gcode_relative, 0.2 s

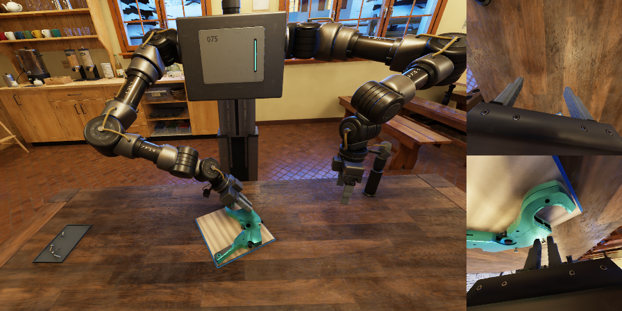R 350 41 45, 0 65 -76, -100 -1 -1, 13. L 390 335 142, 0 -1 -100, 97 -25 0, 80. Base. Camera 913 32 572, -87 -5 -49, -3 100 -5

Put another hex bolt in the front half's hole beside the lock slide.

T1 G91 G1 X0.1 Y-0.6 Z0.9
